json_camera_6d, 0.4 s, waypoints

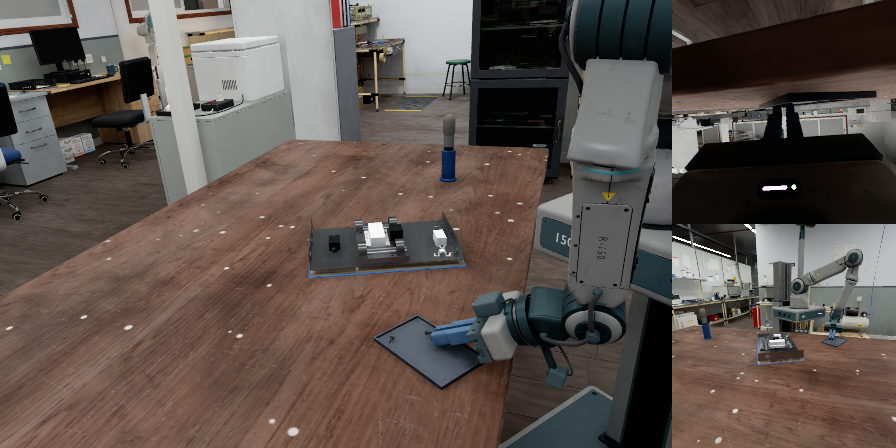R 163 170 778, -71 29 64, -53 38 -76, 6. Base. Camera 497, -7 -91 -40
{"arm": {"position": [0.163, 0.170, 0.778], "rotation": [0.460, 0.880, 0.117, -0.532, 0.379, -0.757], "gripper": 0.006}, "base": [0.000, 0.000, 0.000]}

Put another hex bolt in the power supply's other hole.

{"arm": {"position": [0.162, 0.157, 0.772], "rotation": [0.460, 0.881, 0.109, -0.533, 0.372, -0.760], "gripper": 0.004}, "base": [0.000, 0.000, 0.000]}
